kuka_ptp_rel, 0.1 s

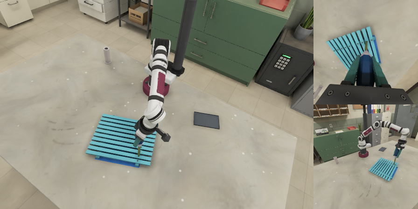R joints -29 49 62 -40 92 95, 452 190 159, 0 -25 -97, 100 1 0, 34. Camera 809 435 902, -59 -30 -75, -54 84 9

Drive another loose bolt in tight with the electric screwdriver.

PTP_REL {A1 -0.22, A2 -0.76, A3 1.47, A4 0.31, A5 -1.96, A6 -2.84}
GRIP(0.0)
